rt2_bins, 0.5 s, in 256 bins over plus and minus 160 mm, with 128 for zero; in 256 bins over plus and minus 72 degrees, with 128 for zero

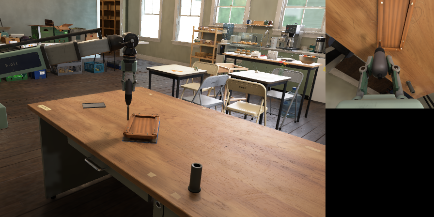R 656 -277 256, 0 0 -100, 74 -67 0, 34. Base. Camera -147 -1303 578, 68 66 -31, 71 -70 6

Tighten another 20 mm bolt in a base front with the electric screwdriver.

0 131 129 102 128 128 128 190 128 128 128
